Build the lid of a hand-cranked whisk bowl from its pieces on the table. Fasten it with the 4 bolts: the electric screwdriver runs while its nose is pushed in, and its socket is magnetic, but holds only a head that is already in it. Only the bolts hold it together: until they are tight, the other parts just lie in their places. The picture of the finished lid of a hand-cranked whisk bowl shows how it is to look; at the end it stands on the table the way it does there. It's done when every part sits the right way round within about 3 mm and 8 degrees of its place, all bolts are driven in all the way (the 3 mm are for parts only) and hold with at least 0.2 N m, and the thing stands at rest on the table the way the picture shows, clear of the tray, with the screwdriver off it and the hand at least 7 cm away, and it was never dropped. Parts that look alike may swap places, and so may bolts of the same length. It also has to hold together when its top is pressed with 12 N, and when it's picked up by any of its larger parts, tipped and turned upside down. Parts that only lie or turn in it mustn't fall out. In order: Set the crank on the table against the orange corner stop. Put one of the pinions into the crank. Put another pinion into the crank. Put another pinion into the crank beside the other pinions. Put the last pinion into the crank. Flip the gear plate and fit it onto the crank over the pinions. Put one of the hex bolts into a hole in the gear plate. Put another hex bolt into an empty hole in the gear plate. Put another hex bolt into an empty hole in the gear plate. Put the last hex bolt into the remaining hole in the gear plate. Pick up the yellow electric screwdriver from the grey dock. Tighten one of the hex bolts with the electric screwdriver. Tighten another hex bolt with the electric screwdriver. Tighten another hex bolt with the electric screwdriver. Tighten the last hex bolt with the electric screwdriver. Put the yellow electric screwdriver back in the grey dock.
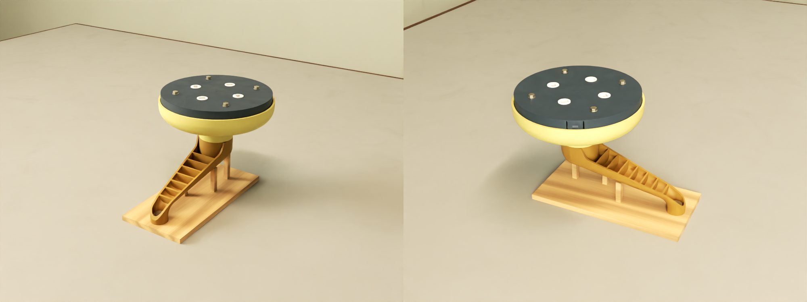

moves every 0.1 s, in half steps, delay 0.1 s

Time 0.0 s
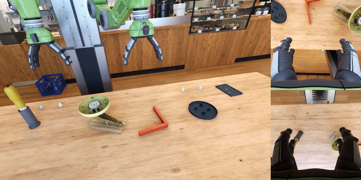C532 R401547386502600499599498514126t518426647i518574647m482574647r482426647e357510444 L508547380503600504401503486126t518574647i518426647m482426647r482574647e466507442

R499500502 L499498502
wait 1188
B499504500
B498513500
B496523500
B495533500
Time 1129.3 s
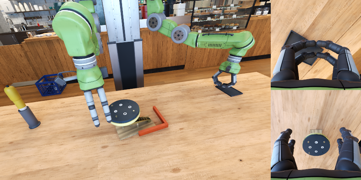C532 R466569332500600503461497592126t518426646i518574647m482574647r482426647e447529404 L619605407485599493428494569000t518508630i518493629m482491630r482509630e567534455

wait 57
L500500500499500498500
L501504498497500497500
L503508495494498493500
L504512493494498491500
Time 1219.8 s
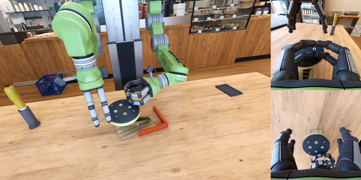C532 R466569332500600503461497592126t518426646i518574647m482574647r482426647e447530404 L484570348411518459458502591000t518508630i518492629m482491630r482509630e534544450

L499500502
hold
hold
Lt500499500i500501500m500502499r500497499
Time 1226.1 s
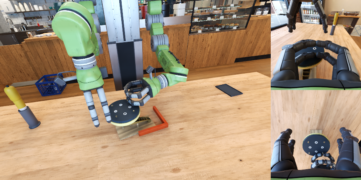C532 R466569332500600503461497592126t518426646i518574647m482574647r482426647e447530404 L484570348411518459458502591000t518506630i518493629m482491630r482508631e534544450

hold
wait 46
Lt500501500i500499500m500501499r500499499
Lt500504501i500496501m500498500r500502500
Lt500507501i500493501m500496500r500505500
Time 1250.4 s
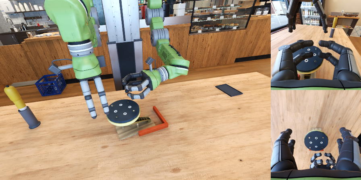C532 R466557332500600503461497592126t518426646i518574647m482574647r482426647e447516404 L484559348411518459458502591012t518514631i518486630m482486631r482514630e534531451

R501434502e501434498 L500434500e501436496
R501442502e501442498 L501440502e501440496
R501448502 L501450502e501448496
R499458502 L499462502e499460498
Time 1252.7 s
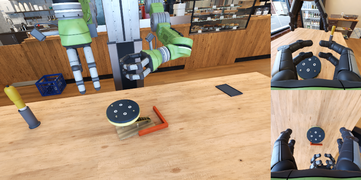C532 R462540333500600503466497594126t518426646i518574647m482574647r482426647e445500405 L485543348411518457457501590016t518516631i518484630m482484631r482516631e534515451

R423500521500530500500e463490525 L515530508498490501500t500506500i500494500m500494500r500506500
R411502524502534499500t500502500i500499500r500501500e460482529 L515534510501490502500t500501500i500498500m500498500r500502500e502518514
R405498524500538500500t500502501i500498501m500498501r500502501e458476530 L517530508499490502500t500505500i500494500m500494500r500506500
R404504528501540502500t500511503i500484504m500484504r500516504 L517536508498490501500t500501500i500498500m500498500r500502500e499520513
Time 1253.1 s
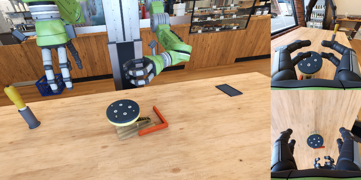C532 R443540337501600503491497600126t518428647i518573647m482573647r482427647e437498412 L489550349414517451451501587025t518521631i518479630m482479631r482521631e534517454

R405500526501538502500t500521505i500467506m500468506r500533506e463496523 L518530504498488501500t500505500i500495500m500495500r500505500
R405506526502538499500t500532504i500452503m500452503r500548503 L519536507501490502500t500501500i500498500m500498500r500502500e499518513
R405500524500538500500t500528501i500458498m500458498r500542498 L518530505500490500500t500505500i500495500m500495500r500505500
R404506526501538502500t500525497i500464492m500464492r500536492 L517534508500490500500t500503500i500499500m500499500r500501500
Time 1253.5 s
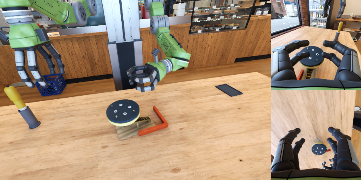C532 R425541341502600502516497599064t518455652i518535652m482536652r482465652e430498416 L492556350418516446445502584032t518524631i518476631m482476631r482524631e534520456

R404500526501540502500t500488496i500516495m500516495r500484495 L517532508498490501500t500505500i500495500m500495500r500505500
R404502526501540502500t500495496i500520498m500519498r500481498 L517534508499490502500t500501500i500501500m500500499r500500499
R405502526501538502500t500490497i500526499m500526499r500474499 L514532505499490502500t500504500i500495500m500495500r500505500
R405504524500538500500t500503498i500509499m500508499r500491499 L511534501500492500500t500503502i500498501m500498501r500502501
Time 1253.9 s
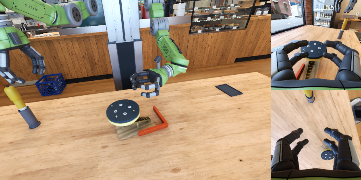C532 R400542347502600502548497588063t518458647i518537647m482537647r482463647e421498420 L496564351422514439438502579040t518528631i518473631m482472631r482528630e535523458

R405502524500538500500t500500499i500504499m500504499r500495499 L504536499500494500500t500504501i500494502m500494502r500506502
R405504524501538502500i500499500m500499500r500501500 L496536495t500506506i500490509m500490509r500509509
R415502523501536502500t500501500i500498500m500498500r500502500 L492530494500498500500t500511513i500489514m500490514r500510514e500510484
R427500522501530502500t500511499i500485498m500485498r500516498 L493518496t500514513i500484512m500485512r500515512
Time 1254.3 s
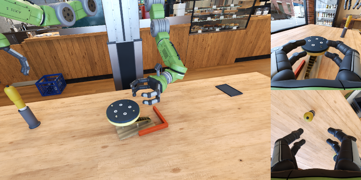C532 R380543352503600502571497571065t518459646i518540647m482540647r482460647e412498420 L496572349424514437436502577059t518537638i518462640m482462640r482538639e535524454

R447498517501522502500t500521496i500471493m500471493r500529493 L496510499t500516508i500483507m500483507r500518507
R468496511499514502500t500533490i500456483m500456483r500544483 Lt500516503i500482503m500481503r500519503
R486498508t500495501i500509502m500509502r500491502 Lt500515501i500485501m500485501r500515501
R497496505500502500500 Lt500511500i500491500
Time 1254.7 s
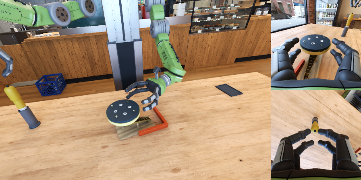C532 R371543354502600501578497562007t518484641i518507638m482508639r482492638e409497421 L495574349424514436436502577100t519557647i518441647m482441647r482559647e535525454

hold
R502498501
hold
hold
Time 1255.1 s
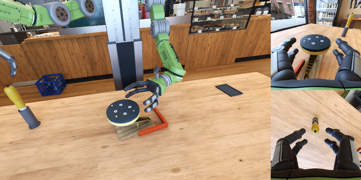C532 R371543354503600501579497562055t518464646i518536647m482535647r482465647e408497420 L495574349424514436436502577110t519563647i518437647m482438647r482562647e535525454

hold
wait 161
R502500501t500501500i500498500m500498500r500502500
R500510500t500505500i500493499m500493499r500507499
R500524500t500511498i500484497m500484497r500516497
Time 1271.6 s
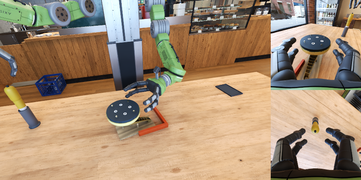C532 R371544354503600501578497562052t518466646i518534646m482534646r482467646e408497420 L495573349424514436436502577110t519563647i518437647m482438647r482562647e535525454

R500540500t500521494i500471491m500471491r500529491
R502550499t500499501i500503501m500503501r500497501
R500552500
R501548502
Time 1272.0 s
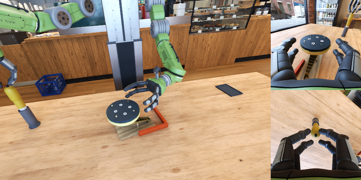C532 R371555354503600502578496562036t518472646i518525645m482525645r482476645e409502420 L495574349424514436436502577110t519563647i518437647m482438647r482562647e535525454

R501546502
R502542501
R503530503
R501516502
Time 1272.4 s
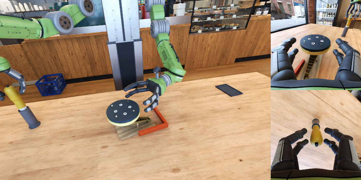C532 R371564353503600502578497562047t518469647i518532647m482531647r482469646e409506421 L495574349424514436436502577110t519563647i518437647m482438647r482562647e535525454

R501506504
hold
hold
hold
hold
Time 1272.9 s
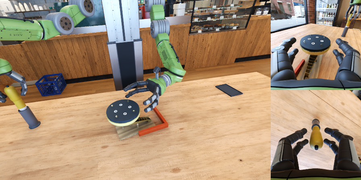C532 R370565354503600501579497562047t518469647i518532647m482532647r482469646e409506421 L495573349424514436436502577110t519563647i518437647m482438647r482562647e535525454

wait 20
Rt500502500i500499500m500499500r500501500
Rt500507500i500493500m500493500r500507500
Rt500511500i500488500m500489500r500511500
Rt500505499i500493499m500493499r500507499
Rt500511496i500484495m500484495r500516495
Rt500518493i500475490m500475490r500525490
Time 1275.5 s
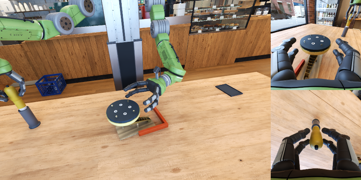C532 R370565354503600501579497562029t518477646i518522646m482523646r482478646e409506421 L495573349424514436436502577110t519563647i518437647m482438647r482562647e535525454

Rt500519493i500475490m500474490r500526490
Ri500482493m500482493
Rt500506498i500491497m500490497r500511496
R501498502t500510496i500483493m500483493r500518492
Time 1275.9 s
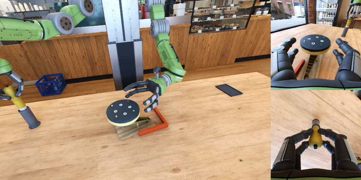C532 R371565353503600501578497562010t519487643i518513643m482513643r482487644e409506421 L495574349424514436436502577110t519563647i518437647m482438647r482562647e535525454

Rt500511496i500482492m500482492r500519492
Rt500512495r500519491
Rt500514495i500480491m500480491r500522490
hold
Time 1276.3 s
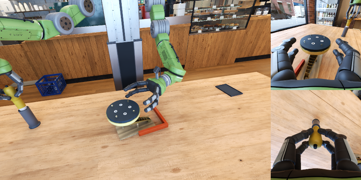C532 R370565353503600501578497562009t519487644i518513643m482512643r482487644e409506421 L495574349424514436436502577110t519563647i518437647m482438647r482562647e535525454

Ri500479491m500480491
Rt499513494
Ri500478490
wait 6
Ri501479490r501522490
Ri501479490r501522490
Ri501479490r501522490
Ri501479490
Ri501479490m501480490r501522489
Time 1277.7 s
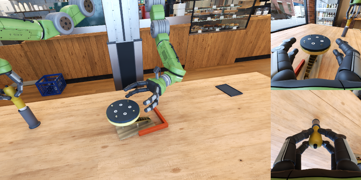C532 R370565353503600501578497562009t519488645i518513644m482512644r482487644e409506421 L496573349424514436436502577110t519563647i518437647m482438647r482562647e535525454

Ri501479490m501480490r501522489
Ri501479490m501480490r501522489
Ri501479490m501480490r501522489
Ri501479490m501480490r501522489
Ri501479490m501480490r501522489
Ri501479490m501480490r501522489
Ri501479490m501480490r501522489
Ri501479490m501480490r501522489
Ri501479490m501480490r501522489
Ri501479490m501480490r501522489
Ri501478490m501480490r501522489
Ri501478490m501480490r501522489
Rt498513494i502478489m502480490r502522489
Ri502478489m502480490r502522489
R502494501i502478489m502480490r502522489
R503486503i502479489m502480490r502522489
R501462502i502478489m502480490r502522489
R502430501i502478490m502480491r502522489
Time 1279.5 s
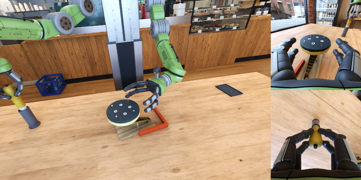C532 R370562353503600501578497562009t519488645i518513644m482512644r482487644e409505421 L495574349424514436436502577110t519563647i518437647m482438647r482562647e535525454

R503406503i502478490m502480491r502522489
R503394503i502479489m502480490r502522489
R508394500500498500500i502479489m502480490r502522489
R522408498500496500500i502479489m502480490r502522489
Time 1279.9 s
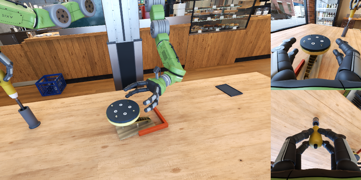C532 R371541353502600501578498562009t519488645i518512644m482512644r482487644e409496420 L495573349424514436436502577110t519563647i518437647m482438647r482562647e535525454

R546432494500490500500i502479489m502480490r502522489e518448497
R576456490502484499500i502479489m502480490r502522489 Le499500498
R598474486502480499500i502479489m502480490r502522489e542470503
R608486485500478500500i502479489m502480490r502522489 Le499508504
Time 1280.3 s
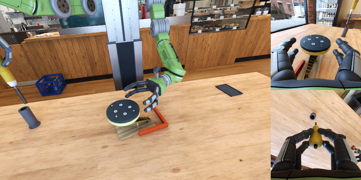C532 R386532351502600502571497570009t519488645i518512644m482512644r482487644e415488421 L495574349424514437436501577110t519563647i518437647m482438647r482562647e535524453

R609484483500478500500i502479490m502480490r502522489e544480502
R608492487501478498500i502479490m502480490r502522489 Le501506502
R605490484499478498500i502479489m502480490r502522489
R605498484499478498500i502479489m502480490r502522489
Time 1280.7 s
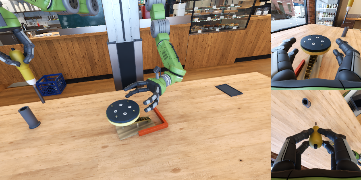C532 R406530347502600502560498580008t519488645i518512644m482512644r482487644e422486421 L496574349424514436436502577110t519563647i518437647m482438647r482562647e535524453

R605496484499478498500i502479490m502480490r502522489
R605498484500478500500i502479490m502480490r502522489
R606498486500478500500i502479490m502480490r502522489
R608496485499478498500i502479490m502480490r502522489
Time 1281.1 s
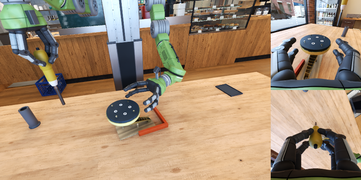C532 R429530343501600502546498589008t519488645i518512644m482512644r482487644e431485419 L495574349424514436436502577110t519563647i518437647m482438647r482562647e535525454

R606494486499478498500i502479489m502480490r502522489
R604494486499478498500i502479489m502480490r502522489
R606494486499478498500i502479490m502480490r502522489
R604496486499478498500i502479490m502480490r502522489
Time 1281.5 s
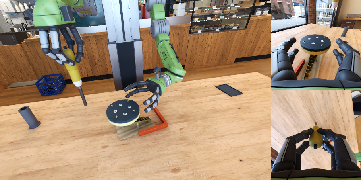C532 R456530339501600503529497596008t519488645i518512644m482512644r482487644e442483414 L496574349424514436436502577110t519563647i518437647m482438647r482562647e535525454

R604496486499480498500i502479490m502480490r502522489
R604496486498480501500i502479489m502480490r502522488
R606494486498478501500i502479489m502480490r502522488
R604496486499478498500i502479489m502480490r502522488
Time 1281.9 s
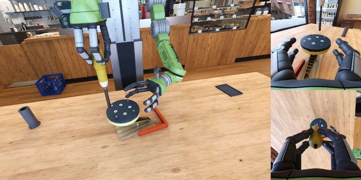C532 R476530336500600503515497599008t519488645i518512644m482512644r482487644e450481409 L496574349424514436436502577110t519563647i518437647m482438647r482562647e535525454

R598498486499480498500i502479490m502480490r502522489
R584504488498482499500i502479490m502480490r502522489
R558508492498486499500i502479489m502480490r502522488
R527512499i502479489m502480490r502522488
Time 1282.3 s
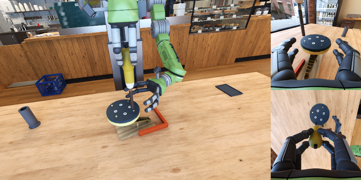C532 R497531332499600504499496600008t519488645i518512644m482512644r482487644e463476402 L496574349424514436436501577110t519563647i518437647m482438647r482562647e535525454

R504510501i502479489m502480490r502522488
R494506502i502479489m502480490r502522488
Ri502479489m502480490r502522488
R497496503498500499500i502479489m503480490r502522488 L499498502
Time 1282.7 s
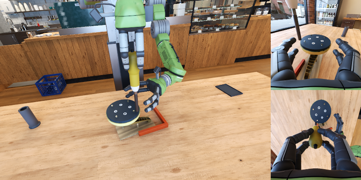C532 R498533332500600503499497600008t519488645i518512644m482512644r482487644e464477402 L496574349424514436436502577110t519563647i518437647m482438647r482562647e535525454

Ri503479489m503480490r502522488
Ri503479489m503480490r503522488
Ri503479489m503480490r503522488
Ri503479489m503480490r503522488
Ri503479489m503480490r503522488
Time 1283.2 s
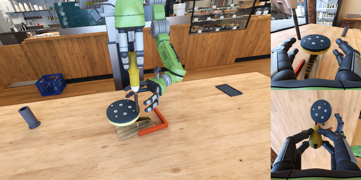C532 R498533332500600503499497600008t519488645i518512644m482512644r482488644e463477402 L496574349424514436436501577110t519563647i518437647m482438647r482562647e535525454

Ri503479489m503480490r503522488
Ri503479489m503480490r503522488
Ri503479489m503480490r503522488
Ri503479489m503480490r503522488
Ri503479489m503480490r503522488
Ri503479489m503480490r503522488
Ri503479489m503480490r503522488
Ri503479489m503480490r503522488
Ri503479489m503480490r503522488
Ri503479489m503480490r503522488
Ri503479489m503480490r503522488
Ri503479489m503480490r503522488
Ri503479489m503480490r503522488
Ri503479489m503480490r503522488
Ri503479489m503480490r503522488
Ri503479489m503480490r503522488
Ri503479489m503480490r503522488
Ri503479489m503480490r503522488
Ri503479489m503480490r503522488
Ri503479489m503480490r503522488
Ri503479489m503480490r503522488
Ri503479489m503480490r503522488
Ri503479489m503480490r503522488
Ri503479489m503480490r503522488
Ri503479489m503480490r503522488
Ri503479489m503480490r503522488
Ri503479489m503480490r503522488
Ri503479489m503480490r503522488
Ri503479489m503480490r503522488
Ri503479489m503480490r503522488
Ri503479489m503480490r503523488
Ri503479489m503480490r503523488
Ri503479489m503480490r503523488
Ri503479489m503480490r503523488
Ri503479490m504480490r503523488
Ri504479490m504480490r503523488
Ri504479490m504480490r504523488
Ri504479490m504480490r504523488
Ri504479489m504480489r504523488
Ri504479489m504480489r504523488
Ri504479490m504480490r504523488
Ri504479490m504480490r504523488
Ri504479490m504480490r504523488
Ri504479490m504480490r504523488
Ri504479490m504480490r504523488
Ri504479490m504480490r504523488
Rt498512495i504479490m504480490r504523488
Ri504479490m504480490r504523488
Ri504479490m504480490r504523488
Rt498513494i504479489m504480490r504522488
Ri504479489m504480490r504522488
Ri504479489m504480490r504522488
Ri504479489m504480490r504522488
Ri504479489m504480490r504522488
Ri504479489m504480490r504522488
Ri504479489m504480490r504522488
Ri504479489m504480490r504522488
Ri504479489m504480490r504522488
Ri504479489m504480490r504522488
Ri504479489m504480490r504522488
Ri504479489m504480490r504522488
Ri504479489m504480490r504522488
Ri504479489m504480490r504522488
Ri504479489m504480490r504522488
Ri504479489m504480490r504522488
Ri504479489m504480490r504522488
Ri504479489m504480490r504522488
Ri504479489m504480490r504522488
Ri504479489m504480490r504522488
Ri504479489m504480490r504522488
Ri504479489m504480490r504522488
Ri504479489m504480490r504522488
Ri504479489m504480490r504522488
Ri504479489m504480490r504522488
Ri504479489m504480490r504522488
Ri504479489m504480490r504522488
Ri504479489m504480490r504522488
Ri504479489m504480490r504522488
Ri504479489m504480490r504522488
Ri504479489m504480490r504522488
Ri504479489m504480490r504522488
Ri504479489m504480490r504522488
Ri504479489m504480490r504522488
Ri504479489m504480490r504523488
Ri504479489m504480490r504523488
Ri504479489m504480490r504523488
Ri504479489m504480490r504523488
Ri504479489m504480490r504523488
Ri504479489m504480490r504523488
Ri504479489m505480490r504523488
Ri504479489m505480490r504523488
Ri504479489m505480490r504523488
Ri505479489m505480490r504523488
Ri505479490m505480490r504523488
Ri505479490m505480490r504523488
Ri505479489m505480490r504523488
Ri505479489m505480490r504523488
Ri505479489m505480490r505523488
Ri505479490m505480490r505523488
Ri505479490m505480490r505523488
Ri505479490m505480490r505523488
Ri505479489m505480490r505523488
Ri505479489m505480490r505523488
Ri505479490m505480490r505523488
Ri505479490m505480490r505523488
Ri505479490m505480490r505523488
Ri505479489m505480490r505523488
Ri505479489m505480490r505523488
Ri505479490m505480490r505523488
Ri505479490m505480490r505523488
Ri505479489m505480490r505523487
Ri505479489m505480490r505523487
Ri505479489m505480490r505523488
Ri505479490m505480490r505523488
Ri505479490m505480490r505523488
Ri505479489m505480490r505523487
Ri505479489m505480490r505523487
Ri505479489m505480490r505523487
Ri505479489m505480490r505523487
Ri505479489m505480490r505523487
Ri505479489m505480490r505523487
Ri505479489m505480490r505523487
Ri505479489m505480490r505523487
Ri505479489m505480490r505523487
Ri505479489m505480490r505523487
Ri505479489m505480490r505523487
Ri505479489m505480490r505523487
Ri505479489m505480490r505523487
Ri505479489m505480490r505523487
Ri505479489m505480490r505523487
Ri505479489m505480490r505523487
Ri505479489m505480490r505523487
Ri505479489m505480490r505523487
Ri505479489m505481490r505523487
Ri505479489m505481490r505523487
Ri505479489m505480490r505523487
Ri505479489m505480490r505523487
Ri505479489m505480490r505523487
Ri505479489m505481490r505523487
Ri505479489m505481490r505523487
Ri505479489m505481490r505523487
Ri505479489m505481490r505523487
Ri505479489m505481490r505523487
Ri505479489m505481490r505523487
Ri505479489m505481490r505523487
Ri505479489m505481490r505523487
Ri505479489m505481490r505523487
Ri505479489m505481490r505523487
Ri505479489m505481490r505523487
Ri505479489m505481490r505523487
Ri505479489m505481490r505523487
Ri505479489m505481490r505523487
Ri505479489m505481490r505523487
Ri505479490m505481491r505523488
Ri505479490m505481491r505523488
Ri505479489m505481490r505523487
Ri505479489m506481490r505523487
Ri505479489m506481490r505523487
Ri505479489m506481490r505523487
Ri505479489m506481490r505523487
Ri505479489m506481490r505523487
Ri506479489m506481490r505523487
Ri506479489m506481490r505523487
Ri506479489m506481490r505523487
Ri506479489m506481490r505523487
Ri506479489m506481490r505523487
Ri506479489m506481490r505523487
Ri506479489m506481490r505523487
R495498505i506479489m506481490r505523487
R491498511i506479489m506481490r505523487
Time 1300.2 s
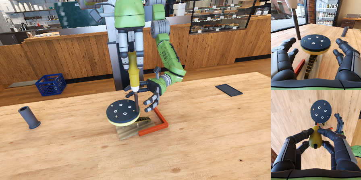C532 R498533332500600503499497600008t518487645i518512644m482512644r482488644e463477402 L496574349424514436436501577110t519563647i518437647m482438647r482562647e535525454

R485500514i506479489m506481490r506523487
R483500515i506479489m506481490r506523487
R487502514i506479490m506481491r506523488
R492504508i506479490m506481491r506523488
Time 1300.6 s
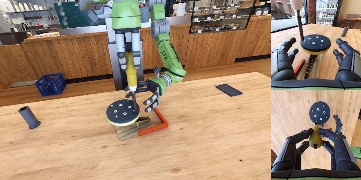C532 R495534335500600502499498600008t518487645i518512644m482512644r482488644e461480405 L496573349424514437436501577110t519563647i518437647m482438647r482562647e535525454

Ri506479489m506481490r506523487
Ri506479489m506481490r506523487
Ri506479489m506481490r506523487
Ri506479489m506481490r506523487
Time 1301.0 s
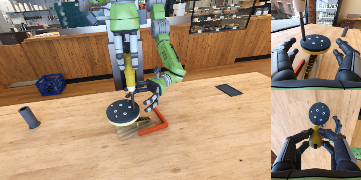C532 R495535335500600502499498600008t518487645i518512644m482512644r482488644e461480405 L496574349424514436436501577110t519563647i518437647m482438647r482562647e535525454

Ri506479489m506481490r506523487
Ri506479489m506481490r506523487
Ri506479490m506481491r506523488
Ri506479490m506481491r506523488
Ri506479489m506481490r506523487
Ri506479489m506481490r506523487
Ri506479489m506481490r506523487
Ri506479489m506481490r506523487
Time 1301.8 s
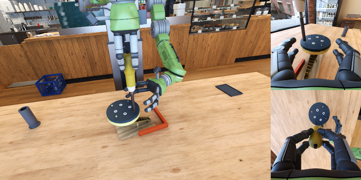C532 R495535335500600502499498600008t518487645i518512644m482512644r482488644e461480405 L496574349424514436436501577110t519563647i518437647m482438647r482562647e535525454

Ri506479489m506481490r506523487
Ri506479489m506481490r506523487
Ri506479489m506481490r506523487
Ri506479489m506481490r506523487
Ri506479490m506481491r506523488
Ri506479490m506481491r506523488
Ri506479489m506481490r506523487
Ri506479489m506481490r506523487
Ri506479489m506481490r506523487
Ri506479489m506481490r506523487
Ri506479489m506481490r506523487
Ri506479490m506481491r506523488
Ri506479490m506481491r506523488
Ri506479489m506481490r506523487
Ri506479489m506481490r506523487
Ri506479489m506481490r506523487
Ri506479489m506481490r506523487
R499498504i506479490m506481491r506523488
R499502504i506479490m506481491r506523488
R499508502i506479489m506481490r506523487
R497510503i506479489m506481490r506523487
